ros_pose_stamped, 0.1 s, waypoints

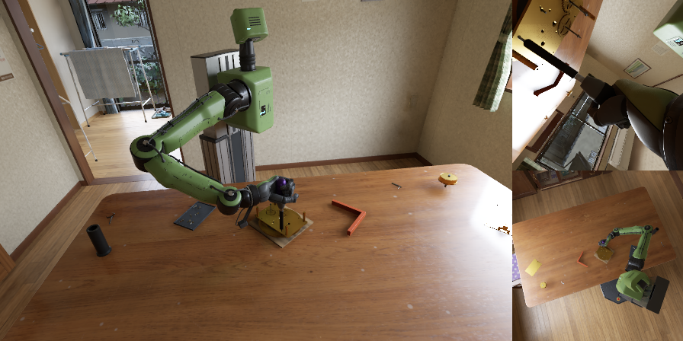R 451 -259 952, 91 41 -4, -41 91 -3, 0, tips 35 63 103, 20 36 70, 6 35 69, -10 32 63. Base. Camera 784 -853 1440, -56 66 -51, 78 62 -6
pose: {position: {x: 0.4507, y: -0.2592, z: 0.9521}, orientation: {x: -0.161, y: 0.702, z: 0.134, w: 0.681}}
gripper: {position: 0.0000}
thumb: {thumb_x: 0.0351, thumb_y: 0.0629, thumb_z: 0.1029}
index: {index_x: 0.0196, index_y: 0.0362, index_z: 0.0699}
middle: {middle_x: 0.0057, middle_y: 0.0350, middle_z: 0.0695}
ring: {ring_x: -0.0096, ring_y: 0.0324, ring_z: 0.0629}
base: {forward: 0.0000, left: 0.0000, turn_left: 0.000}

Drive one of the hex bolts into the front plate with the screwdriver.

pose: {position: {x: 0.4495, y: -0.2581, z: 0.9537}, orientation: {x: -0.165, y: 0.703, z: 0.134, w: 0.679}}
thumb: {thumb_x: 0.0342, thumb_y: 0.0654, thumb_z: 0.1015}
index: {index_x: 0.0217, index_y: 0.0461, index_z: 0.0568}
middle: {middle_x: 0.0046, middle_y: 0.0431, middle_z: 0.0585}
ring: {ring_x: -0.0096, ring_y: 0.0434, ring_z: 0.0539}
